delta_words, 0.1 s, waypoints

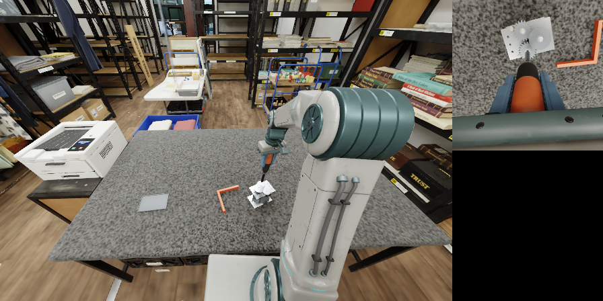R 190 502 488, -2 100 -2, -96 -3 -28, 32. Base. Camera 765, 0 66 75, 100 0 0

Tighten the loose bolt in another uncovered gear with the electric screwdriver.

R left 4 up 2 near 3 tipaway 1 tipright 1 close 32 B500500500
